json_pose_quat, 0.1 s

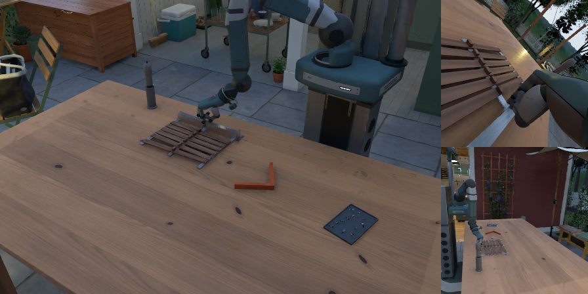R 296 -397 32, 8 -14 -99, 47 -87 16, 0, tips 21 44 80, 17 48 125, 6 44 75. Base. Camera 1348 597 880, -63 -55 -55, -65 76 -1
{"arm": {"position": [0.296, -0.397, 0.032], "rotation": [0.076, 0.966, 0.247, 0.021], "gripper": 0.000, "thumb": [0.021, 0.044, 0.080], "index": [0.017, 0.048, 0.125], "middle": [0.006, 0.044, 0.075]}, "base": [0.000, 0.000, 0.000]}

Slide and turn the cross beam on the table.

{"arm": {"position": [0.280, -0.395, 0.032], "rotation": [0.074, 0.969, 0.234, 0.020], "index": [0.017, 0.048, 0.124], "middle": [0.006, 0.043, 0.074]}}
